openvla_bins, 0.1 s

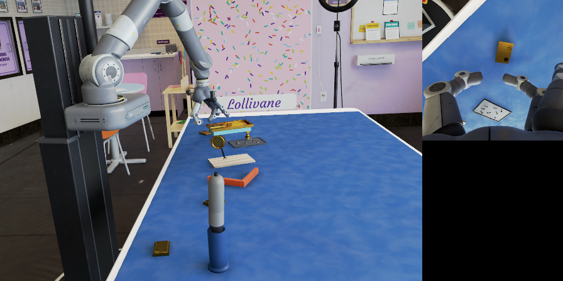R -26 -85 1825, 7 95 30, 66 -27 70, 39, tips 0 -32 158, 30 124 157, 0 30 160, -30 125 156. Base. Camera 504, -6 -96 -28

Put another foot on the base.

127 134 138 129 135 130 67 128 128 128 128 128 128 128 128 128 128 128 128 128 128 128
